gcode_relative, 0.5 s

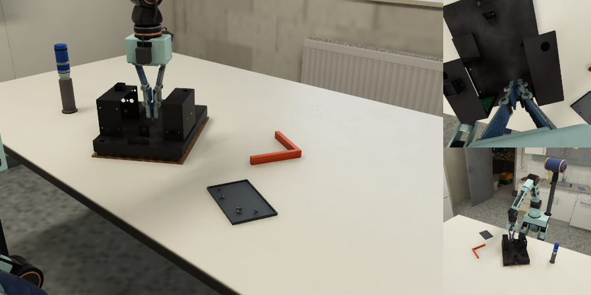R 483 -70 106, 0 0 -100, 54 -84 0, 5. Base. Camera -203 -953 514, 66 62 -42, 69 -73 0

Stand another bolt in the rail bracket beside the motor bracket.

G91 G1 X-38.7 Y-25.6 Z-22.2 A0.0 B0.0 C0.0 S0.0
